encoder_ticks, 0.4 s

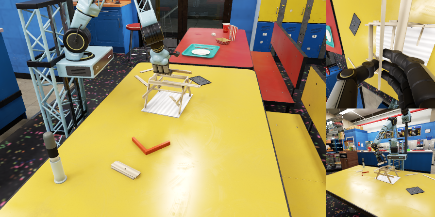R joints -15 27 -43 128 63 63 30, 555 -24 238, 13 57 -81, -17 -79 -58, 1, tips 0 -14 175, 30 10 178, 0 10 178, -30 10 178. Torso joints 505. Base. Camera 729 -1325 729, -13 86 -49, 99 14 -1
1876,2357,1559,3504,2761,2770,2390,1,0,-14,175,30,10,178,0,10,178,-30,10,178,505,0,0,2048

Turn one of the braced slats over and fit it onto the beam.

2056,2452,1626,3490,2823,2962,2225,0,0,-8,173,30,7,176,0,6,176,-30,7,177,505,0,0,2048
